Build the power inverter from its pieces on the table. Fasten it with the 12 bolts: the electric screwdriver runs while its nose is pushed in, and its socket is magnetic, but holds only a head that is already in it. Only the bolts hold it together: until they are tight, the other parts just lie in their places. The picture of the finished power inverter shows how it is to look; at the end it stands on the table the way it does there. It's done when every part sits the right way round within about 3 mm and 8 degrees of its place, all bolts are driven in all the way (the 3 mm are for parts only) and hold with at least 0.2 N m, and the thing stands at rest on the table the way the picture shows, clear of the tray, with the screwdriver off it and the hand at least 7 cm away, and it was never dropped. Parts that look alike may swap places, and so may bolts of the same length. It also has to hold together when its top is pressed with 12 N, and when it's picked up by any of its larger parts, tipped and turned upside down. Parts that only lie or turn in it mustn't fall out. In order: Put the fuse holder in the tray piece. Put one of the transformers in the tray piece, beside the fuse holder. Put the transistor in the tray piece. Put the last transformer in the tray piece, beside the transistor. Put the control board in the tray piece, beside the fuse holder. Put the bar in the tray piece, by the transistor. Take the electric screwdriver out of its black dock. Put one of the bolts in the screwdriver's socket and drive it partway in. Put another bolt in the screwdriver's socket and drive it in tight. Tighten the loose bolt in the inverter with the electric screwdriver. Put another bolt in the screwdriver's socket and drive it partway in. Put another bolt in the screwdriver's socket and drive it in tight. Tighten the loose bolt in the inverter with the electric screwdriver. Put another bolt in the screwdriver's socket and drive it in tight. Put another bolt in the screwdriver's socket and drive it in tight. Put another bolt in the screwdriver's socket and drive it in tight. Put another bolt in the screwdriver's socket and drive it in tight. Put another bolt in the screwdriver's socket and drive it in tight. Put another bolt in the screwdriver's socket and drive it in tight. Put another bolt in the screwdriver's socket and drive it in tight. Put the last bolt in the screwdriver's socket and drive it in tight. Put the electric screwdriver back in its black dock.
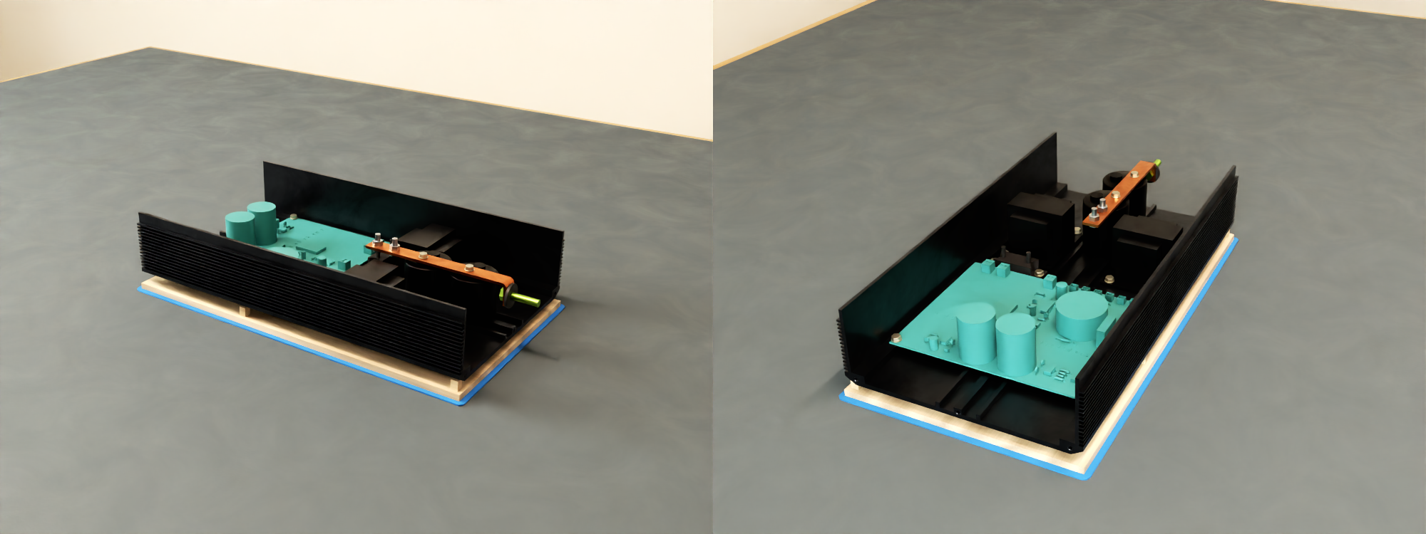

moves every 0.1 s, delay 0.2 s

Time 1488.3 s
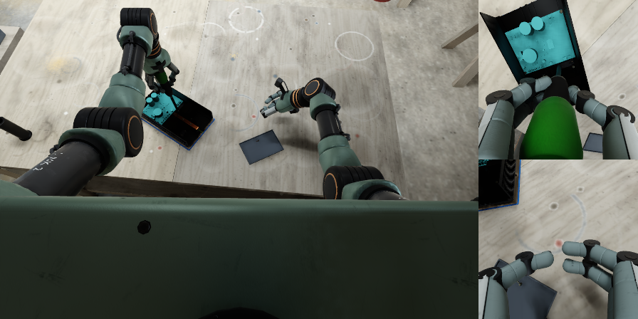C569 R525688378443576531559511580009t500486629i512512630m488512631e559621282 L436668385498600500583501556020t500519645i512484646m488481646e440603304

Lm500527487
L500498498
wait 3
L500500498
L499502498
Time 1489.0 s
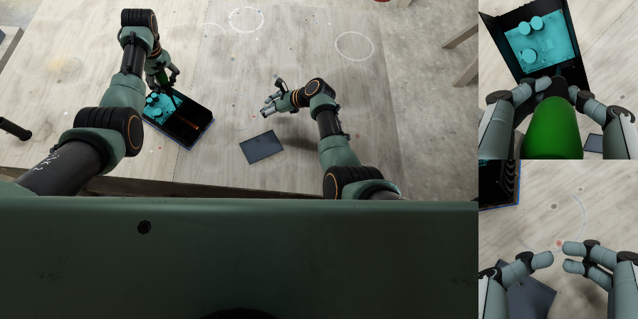C569 R525688378443576531559511580009t500486629i512512630m488512631e559621282 L437668385498600500583501556020t500519645i512484646m488481646e440603304

L499503498t500470484
L500504498
L500504497500501500500
hold
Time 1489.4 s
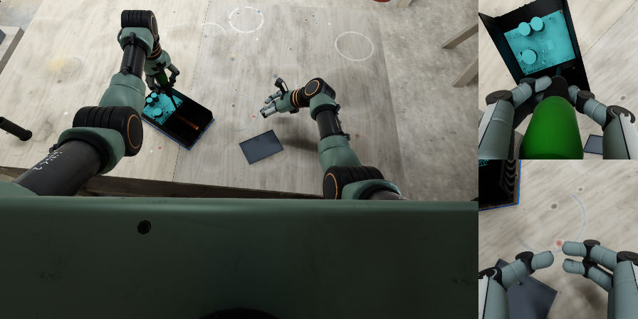C569 R525688378443576531559511580009t500486629i512512630m488512631e559621282 L436669385498600501583501556020t500519645i512484646m488481646e439603305

L500504497
hold
hold
hold
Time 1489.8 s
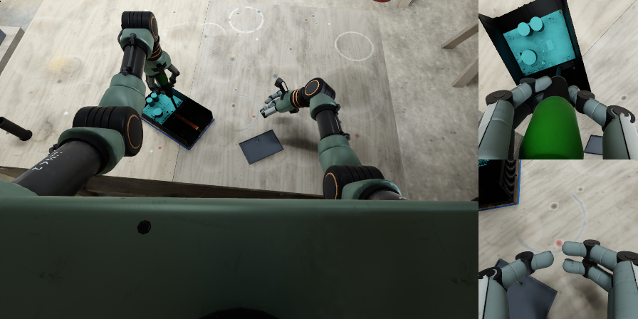C569 R525688378443576531559511580009t500486629i512512630m488512631e559621283 L436670385498600501583501555020t500519645i512484646m488481646e439603305

L500504497499501500500
hold
hold
hold
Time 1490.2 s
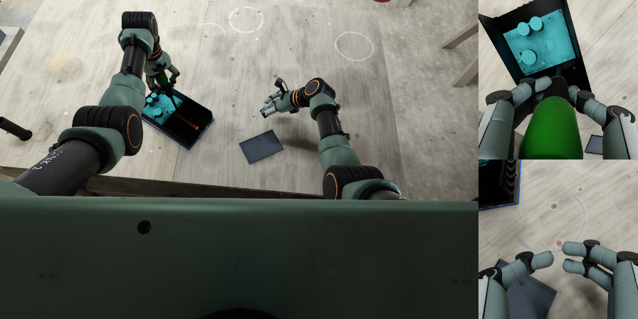C569 R525688378443576531559511580009t500486629i512512630m488512631e559621283 L436670385498600501584501555020t500519644i512484646m488481646e439602305

L500504497
hold
hold
L500504497500501500500
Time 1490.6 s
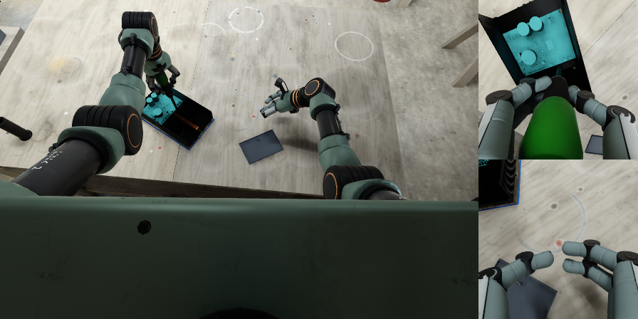C569 R525688378443576531559511580009t500486629i512512630m488512631e559621283 L436670386498600501584501555020t500519644i512484646m488481646e439602305

hold
hold
hold
hold
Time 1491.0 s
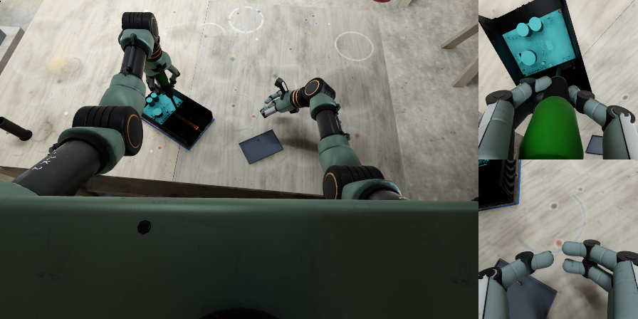C569 R525688378443576531559511580009t500486629i512512630m488512631e559621283 L436670386498600501584501554020t500519644i512484646m488481645e439603305

L500504497
hold
L500504496499501500500
hold
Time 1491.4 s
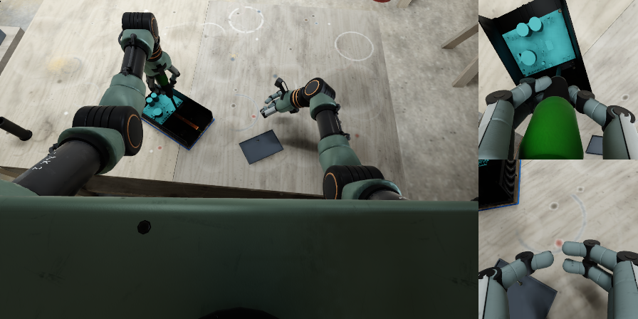C569 R525688378443576531559511580009t500486629i512512630m488512631e559621283 L436670386498600501584501554020t500519644i512484646m488481645e439603305

L500504497
hold
L500504497
hold
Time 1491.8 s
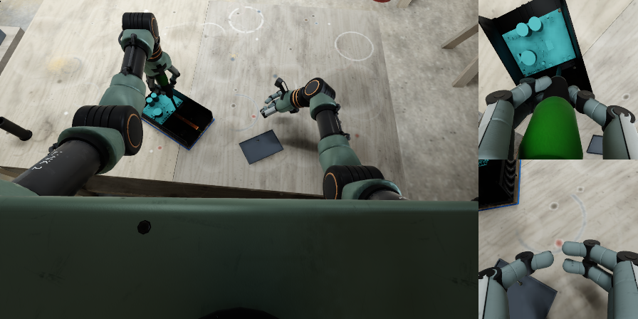C569 R525688378443576531559511580009t500486629i512512630m488512631e559621283 L436670386498600501585501553020t500519644i512484646m488481646e439602305

L500504497500501500500
hold
hold
L500504496
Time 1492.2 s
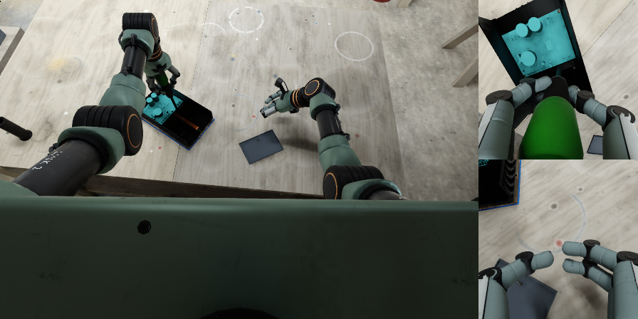C569 R525688378443576531559511580009t500486629i512512630m488512631e559621283 L436671386498600501585501552020t500519644i512484646m488481645e439603305

hold
hold
L500505497i500522489
L500504497499501500500
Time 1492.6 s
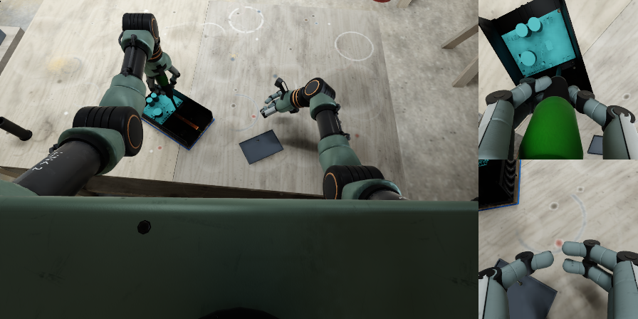C569 R525688378443576531559511580009t500486629i512512630m488512631e559621283 L436671385498600501585501552020t500519644i512484646m488481645e439603305

hold
L500504496i500522490m500527488
hold
L500498499500500500500i500523490
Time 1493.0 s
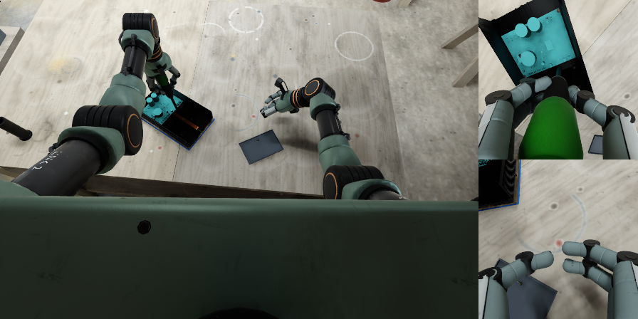C569 R525688378443576531559511580009t500486629i512512630m488512631e559621283 L436671385498600501585501552020t500519644i512483646m488481645e439603305

hold
hold
hold
hold
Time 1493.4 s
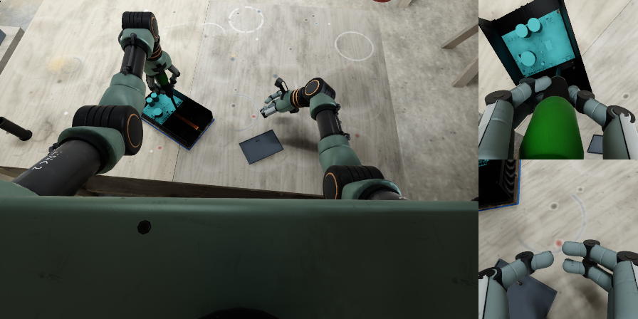C569 R525688378443576531559511580009t500486629i512512630m488512631e559621282 L436670386498600501585501552020t500519644i512484646m488481645e439602305

hold
hold
L500500498
L500499498
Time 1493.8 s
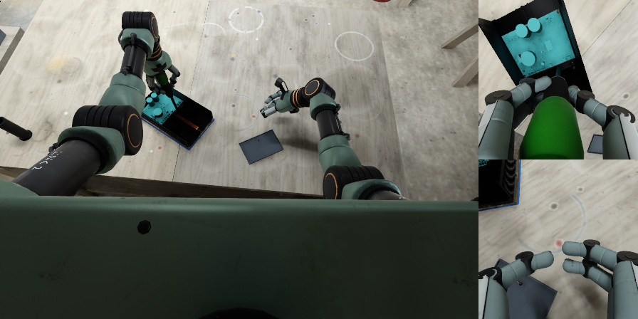C569 R525688378443576531559511580009t500486629i512512630m488512631e559621282 L436670386498600501585501552020t500519644i512484646m488481645e439602305

L500494499
L500488499
L501478499
L501471497
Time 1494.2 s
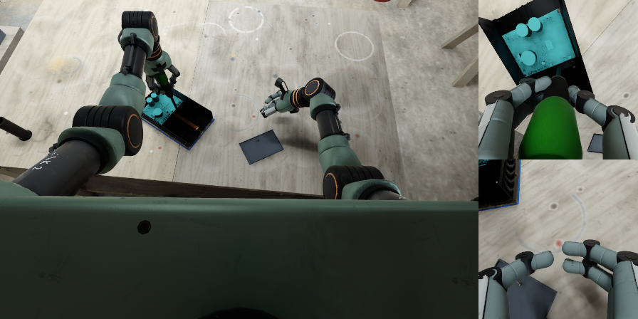C569 R525688378443576531559511580009t500486629i512512630m488512631e559621282 L436668385498600501585501552020t500519644i512484646m488480646e440603304

L501469497
L500471498
L500479498
L500487499
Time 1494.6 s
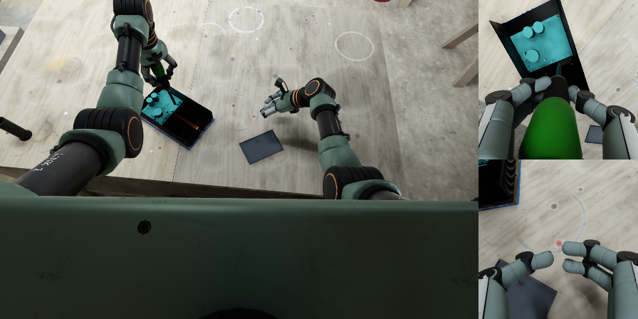C569 R525688378443576531559511580009t500486629i512512630m488512631e559621282 L436657385498600501585501552020t500519644i512484646m488480646e439603304

L500493499
hold
hold
hold
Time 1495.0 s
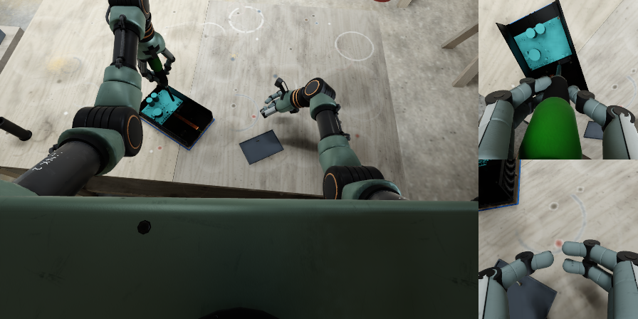C569 R525688378443576531559511580009t500486629i512512630m488512631e559621282 L436654385498600501585501552020t500519644i512484646m488480646e439603304

hold
hold
hold
hold
hold
hold
hold
hold
hold
hold
hold
hold
hold
hold
hold
hold
hold
hold
hold
hold
hold
hold
hold
hold
hold
hold
hold
hold
hold
Lm500528487
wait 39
R503499498499501500500t500493500i500508500m500508500 L501494498
R509499495496505500500t500489501i500511500m500511500 L501488499
R518500491491510500500t500491501 L501481499
R529503487486515501500t500495500m500505500 L501473499
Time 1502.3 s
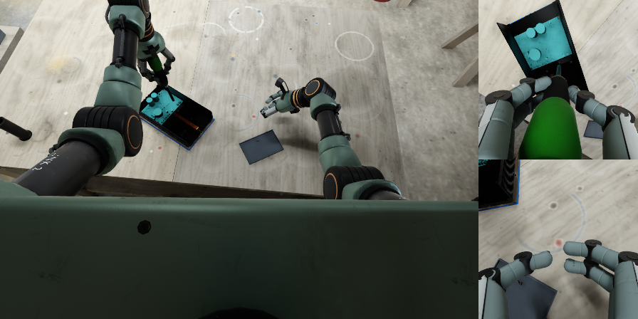C569 R526688377444577531561513578020t500481629i512518630m488518631e560621281 L437652385498600501585501552020t500519644i512484646m488480646e439603304

R536504485483520501500 L501472499
R541504482481524500500 L501478499
R543503482480525500500 L501488498
R545504481480527500500
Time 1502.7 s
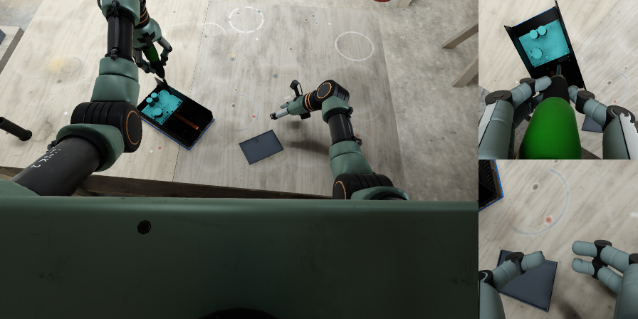C569 R541690371452584526580530552030t500476629i512523630m488523631e566623277 L437642385498600501585501552020t500519644i512484646m488480646e439601306

R545504482481528499500 L500497498
R543504482482528498500
R544504481482529498500
R544505481483530497500
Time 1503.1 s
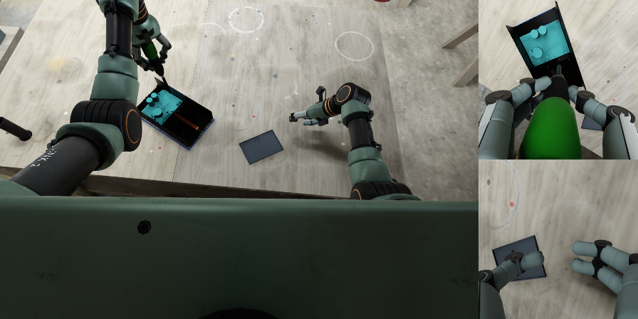C569 R561693363462591519593537505030t500476629i512523630m488523631e575623273 L437641385498600501585501552020t500519644i512484646m488480646e439601306

R544506481484530496500
R544506481485530496500
R545505482485531496500
R545504482486532495500
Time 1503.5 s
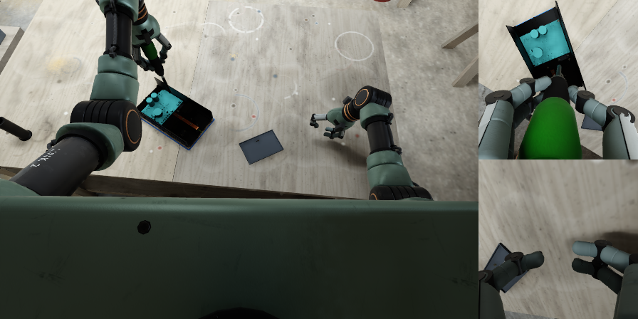C569 R581696355474596511585528456030t500476629i512523630m488523631e584622271 L437641385498600501585501552020t500519644i512484646m488480646e439601306

R545504482488532494500
R545505480488532493500
R545505479489532492500
R545504480490533491500
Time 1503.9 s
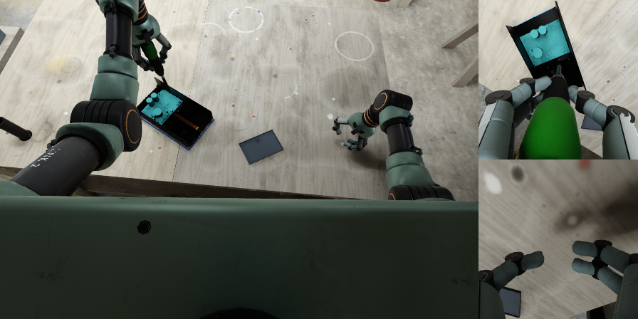C569 R601698347485599501556510417030t500476629i512523630m488523631e591619271 L437641385498600501585501552020t500519644i512484646m488480646e439601306

R542504481491532491500
R537504484493528492500 Lt500470485
R529504487495522493500
R519502491497515495500
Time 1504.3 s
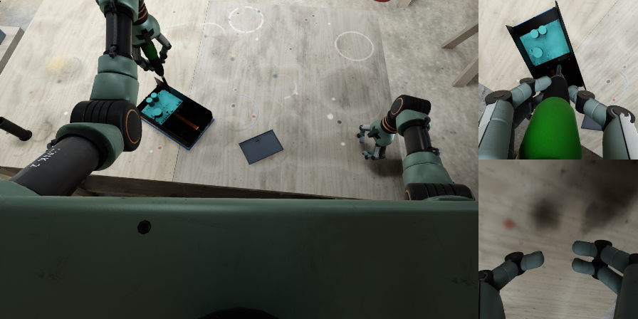C569 R619701340496600493513493401030t500476629i512523630m488523631e597616273 L437641385498600501585501552020t500519644i512484646m488480646e439601306

R509500495498508497500
hold
hold
hold
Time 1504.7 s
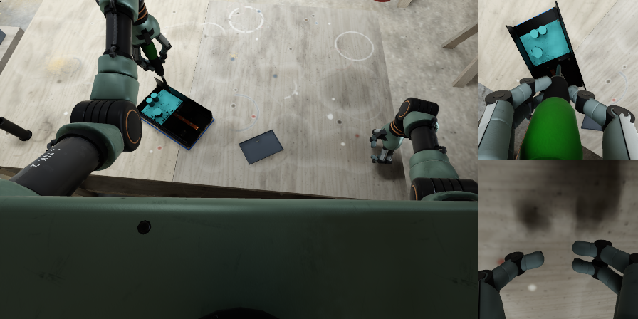C569 R624702337499599489497489401030t500476629i512523630m488523631e598614274 L437641385498600501585501552020t500519645i512484646m488480646e439601306

hold
hold
B500502500
B501509500
B503518500
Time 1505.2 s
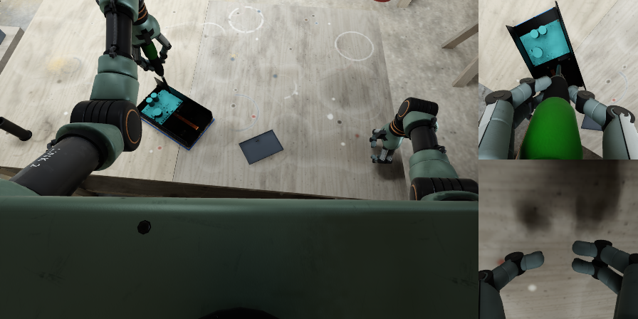C569 R624702337499599489498489401030t500476629i512523630m488523631e597615274 L436641385498600501585501552020t500519645i512484646m488480646e439601306

B504527500
B505536500
B506545500
B507550500
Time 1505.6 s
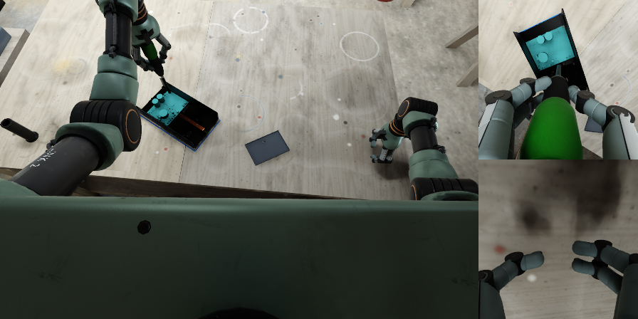C569 R623702338499599489498489401030t500476629i512523630m488523631e596615274 L436641385498600501585502552020t500519645i512484646m488480646e437601306

B507556499
B508560499
B509564500
B509567500
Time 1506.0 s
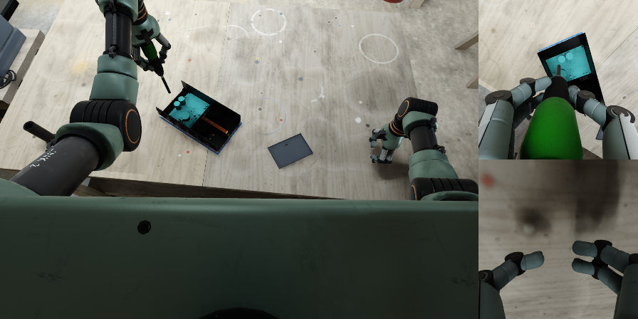C569 R624702337499599489498489401030t500476629i512523630m488523631e597615274 L436641385498600501585501552020t500519645i512484646m488480646e439601306

B509568500
B510569500
B510568499
B509565499
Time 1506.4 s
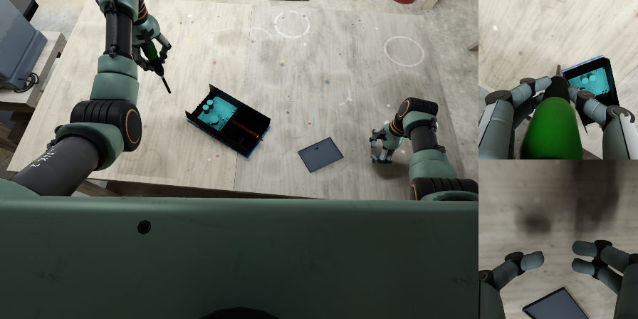C569 R624702338499599489498489401030t500476629i512523630m488523631e598615274 L436641385498600501585501552020t500519645i512484646m488480646e439601306

B508561500
B508557500
B507552500
B506544500
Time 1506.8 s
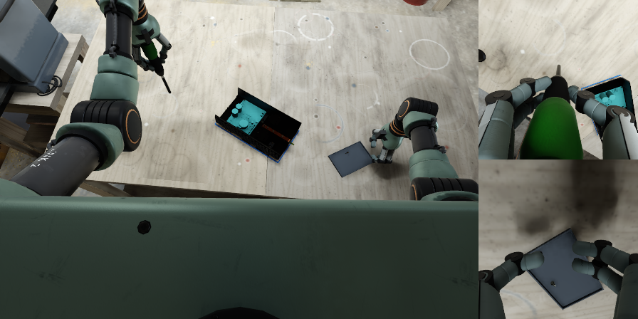C569 R624701337499599489498489401030t500476629i512523630m488523631e598615274 L437641385498600501585501552020t500519645i512484646m488480646e439601306

B505538500
B504530500
B502521500
B501511500
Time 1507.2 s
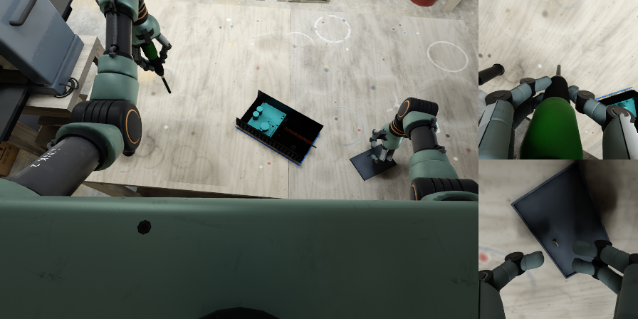C569 R625701337500599489498489401030t500476629i512523630m488523631e599615274 L437641385498600501585501552020t500519645i512484646m488480646e440601306

hold
hold
hold
hold
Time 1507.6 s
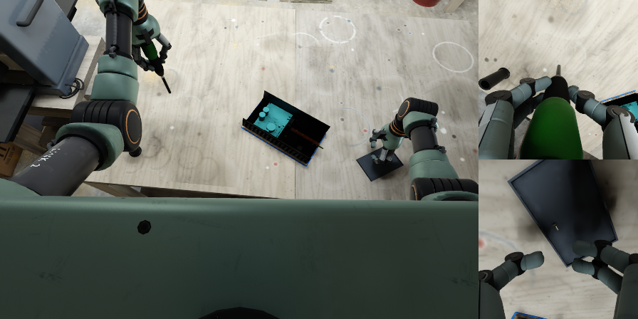C569 R625701337499599489498489401030t500476629i512523630m488523631e598615274 L437641385498600501585501552020t500519645i512484646m488480646e439601306

hold
hold
hold
hold
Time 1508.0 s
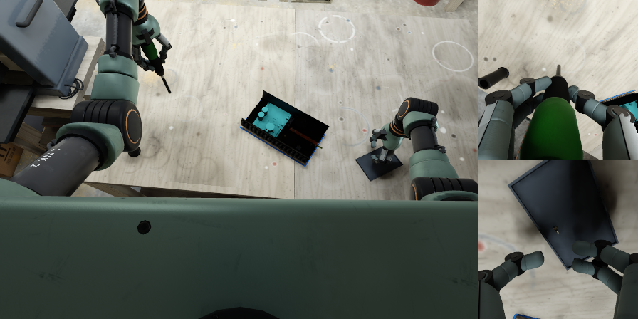C569 R624701337499599489498489401030t500476629i512523630m488523631e598614274 L437641385498600501585501552020t500519645i512484646m488480646e439601306

hold
hold
hold
hold
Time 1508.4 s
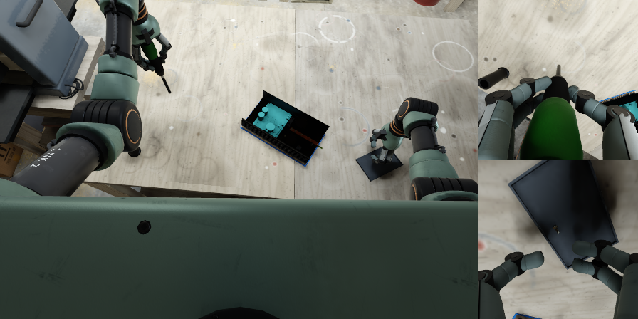C569 R624702337499599489498489401030t500476629i512523630m488523631e597615274 L437641385498600501585501552020t500519645i512484646m488480646e439601306

hold
hold
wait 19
R501500498
R504502496
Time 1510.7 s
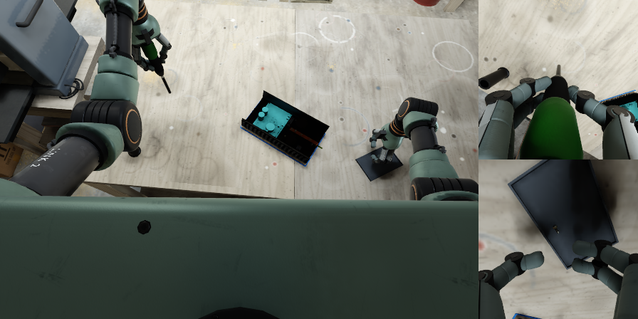C569 R624702337499599489498489401030t500476629i512523630m488523631e598615274 L437641385498600501585501552020t500519645i512484646m488480646e439601306

R507504494500501500500
R509506493
R510508493500501500500
R508510493
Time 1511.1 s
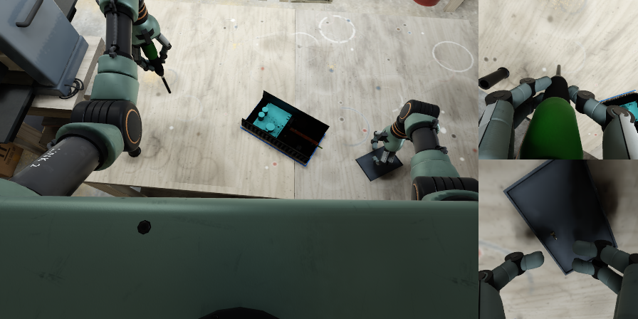C569 R627704336499599489497489401030t500476629i512523630m488523631e598614275 L437641385498600501585501552020t500519645i512484646m488480646e439601306

R505509495501501500500
R502507497
R500503498
R499501499500500500500
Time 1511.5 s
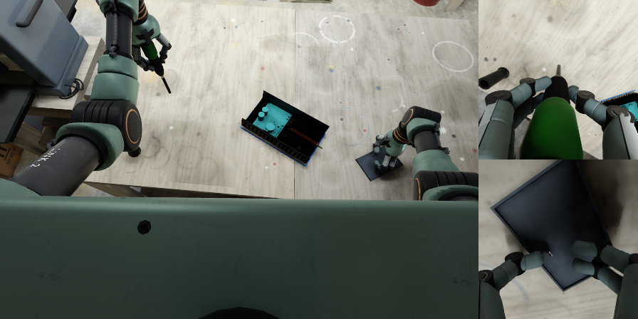C569 R630708334498599490496490401030t500476629i512523630m488523631e598612277 L437641385498600501585501552020t500519645i512484646m488480646e439601306

hold
hold
hold
hold
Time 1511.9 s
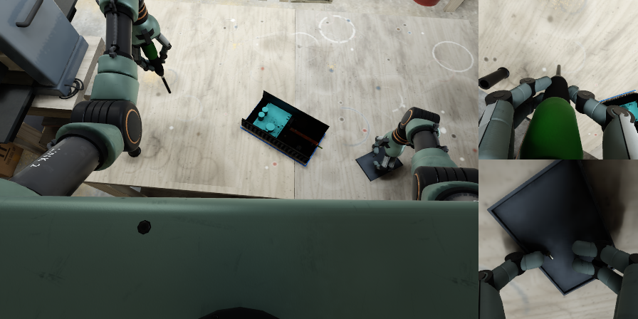C569 R630709334498599490496489401030t500476629i512523630m488523631e598612279 L437641385498600501585501552020t500519645i512484646m488480646e439601306

hold
R499498498
R499498496
R499498495
R499498494
R499498495
R499499494
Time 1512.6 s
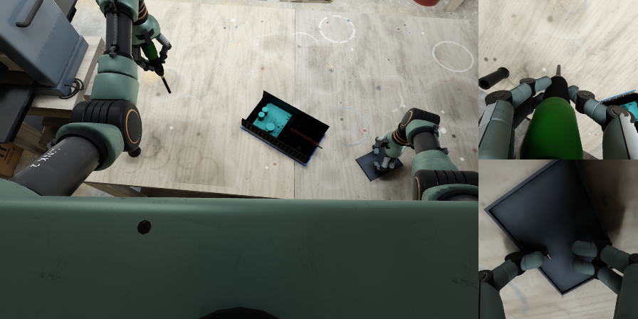C569 R630709333498599489496489401030t500476629i512523630m488523631e599613276 L437641385498600501585501552020t500519645i512484646m488480646e439601306

R499499494
R500499495
R500499495
R499498495
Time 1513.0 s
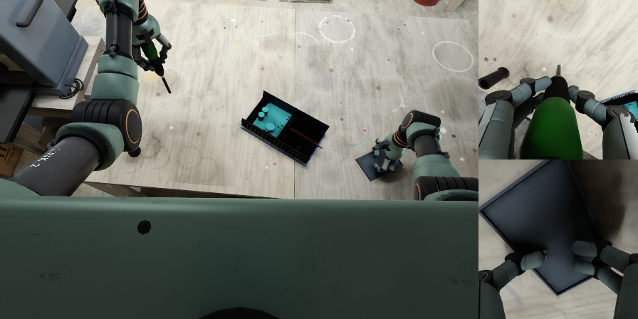C569 R630709331498599490496489401030t500476629i512523630m488523631e599614274 L437641385498600501585501552020t500519645i512484646m488480646e439601306

R497495497
R494489502
R491484507
R489481510
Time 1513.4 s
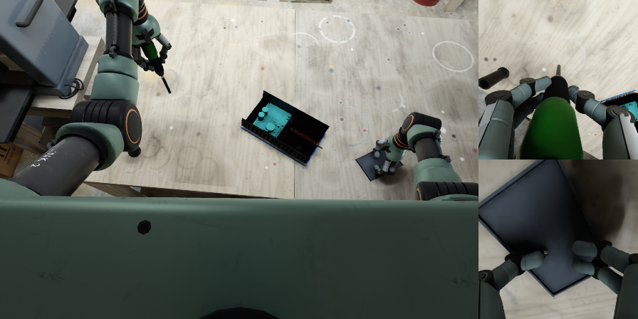C569 R629708330498599490496489401030t500476629i512523630m488523631e600615271 L437641385498600501585501552020t500519645i512484646m488480646e439601306

R490484509
R495491505
hold
R499498499
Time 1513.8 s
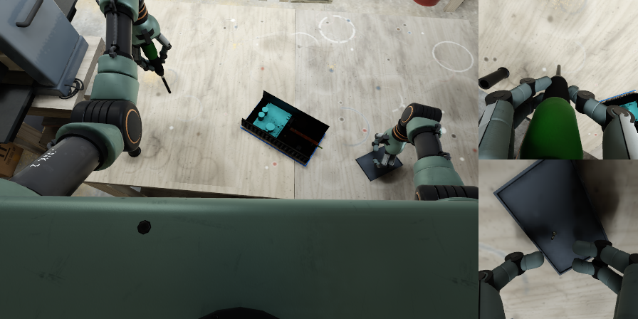C569 R626702334499599490496490401030t500476629i512523630m488523631e599615271 L437641385498600501585501552020t500519645i512484646m488480646e439601306

hold
hold
hold
hold
hold
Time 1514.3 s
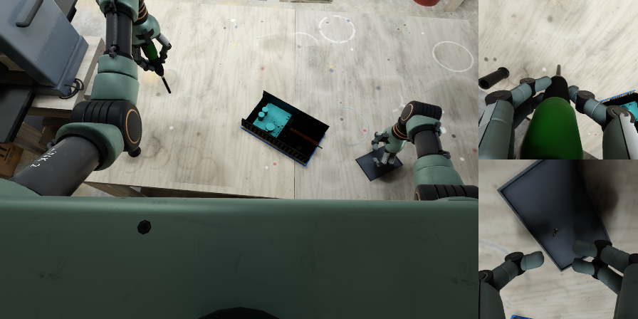C569 R625702335498599490496489401030t500476629i512523630m488523631e599615271 L437641385498600501585501552020t500519645i512484646m488480646e439601306

hold
hold
hold
hold
hold
hold
hold
hold
hold
hold
hold
Lt500470484
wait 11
R500499499500497500500t500510500i500492500m500492500 L502498498501501499500
R500499499500491501500t500513500i500488500m500488500 L507499497502502496500
R499498499501481502500i500489500m500489500 L515501497503504492500
R500498499502470504500t500502498i500498499m500497498 L524504496504506488500
R500499499502461504500t500508494i500493496m500493495 L532505495506507485500
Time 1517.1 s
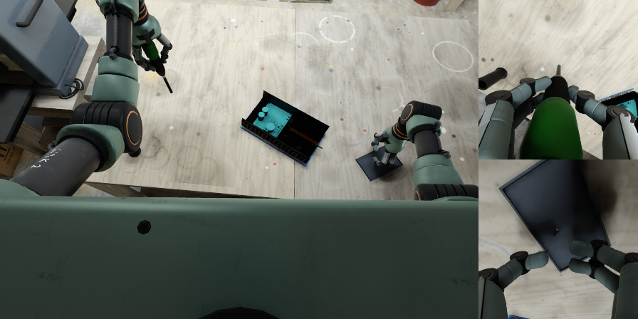C569 R625702335498599489505489401013t500485629i512515631m488515631e599615271 L439642385502600503586497550020t500519645i512484646m488480646e439603305

R500499499502458504500t500515489i500488492m500487492 L536506494507507482500
R500499499502455505500t500516490i500486493m500487493 L539506495508506480500
R501498499502455504500t500510495m500490496 L539506495508505479500
R501498499503455504500t500491507i500506506m500507506 L540506495508504479500
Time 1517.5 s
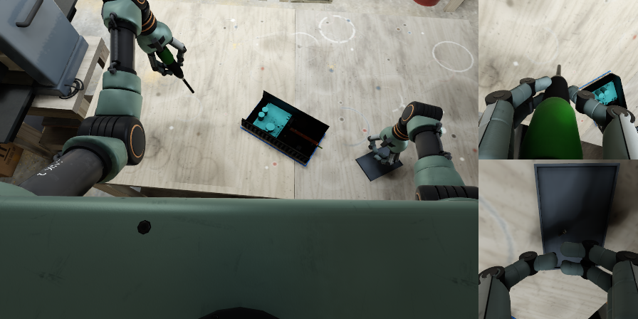C569 R626702335498600491560494420000t500496623i512506625m488505625e600615270 L454645384526596511587472540020t500519645i512484646m488480646e440609299

R501498499503454504500m500507506 L540506495508503479500
R501499499502454504500 L541506494508502478500
R500499499502454503500 L540506494508500478500
R500498500503454503500 L537507495507499480500
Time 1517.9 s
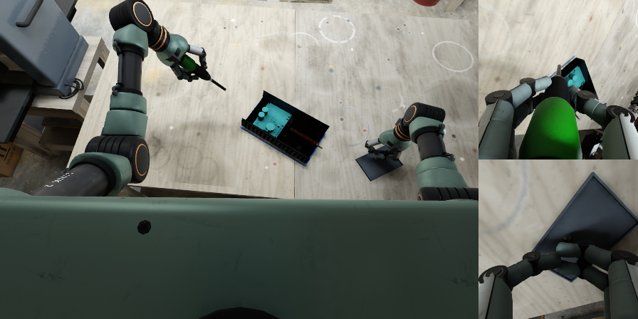C569 R626702335497600493597501476001t500490628i512509630m488509630e601615270 L473648383555582519576442530020t500519645i512484646m488480646e441615291

R500498500503454503500 L532506496505498482500
R500498500503454503500 L524505496504498486500
R499499500503455503500 L515503497503498492500
R500499500503454503500 L508501497501499496500
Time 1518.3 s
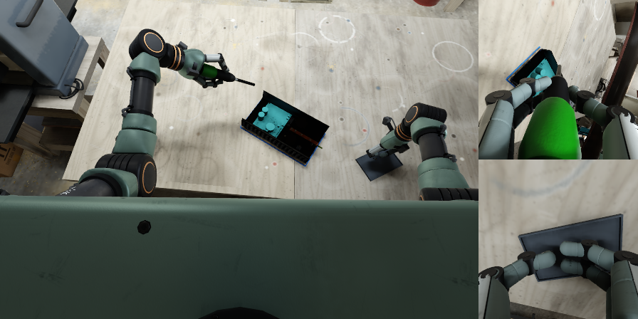C569 R627702336497600494590505543005t500488629i512510630m488510631e601615269 L489651382574561527556421525020t500519644i512484646m488480646e444619285

R500499500503454502500
R500498500503455502500
R499498499503455502500
R500498499504454502500
